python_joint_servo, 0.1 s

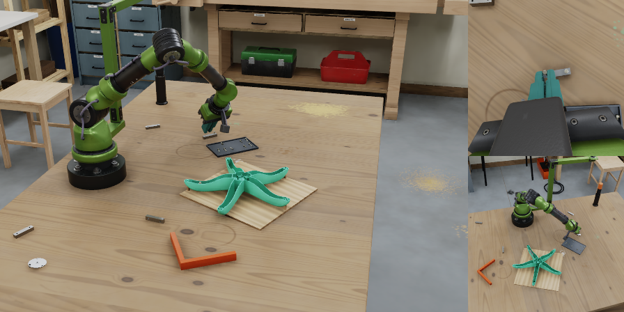R joints 2 48 50 107 -10 50 -114, 241 334 46, -44 42 -79, 70 72 0, 6. Camera 788 -1380 809, -23 87 -44, 97 25 -1
arm.servo_j([0.038, 0.844, 0.869, 1.865, -0.175, 0.880, -1.983])
arm.gripper.move(0.006)

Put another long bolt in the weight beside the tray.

arm.servo_j([0.031, 0.862, 0.859, 1.865, -0.178, 0.861, -1.982])
arm.gripper.move(0.000)
